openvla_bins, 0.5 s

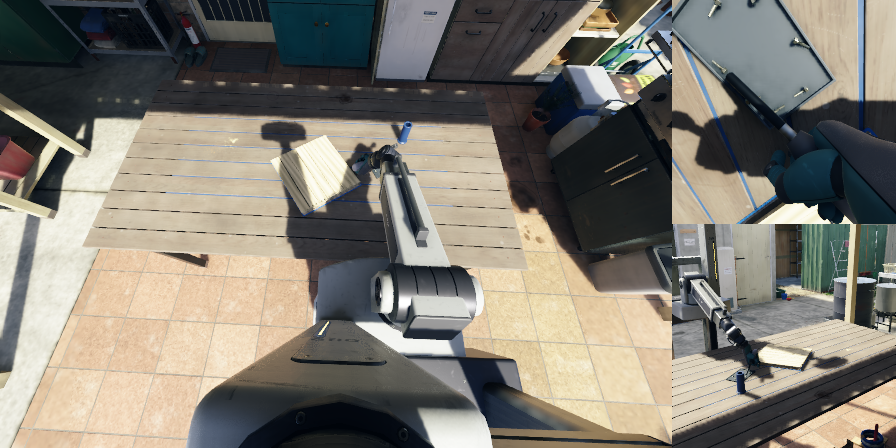R 95 -301 1022, -58 -60 55, 6 64 76, 0, tips 36 64 102, 19 31 74, 5 29 74, -8 26 69, -19 27 70. Base. Camera 884, 0 -36 -93

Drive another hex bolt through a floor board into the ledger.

128 123 135 129 132 139 0 128 128 128 128 128 128 128 128 128 128 128 128 128 128 128 128 128 128
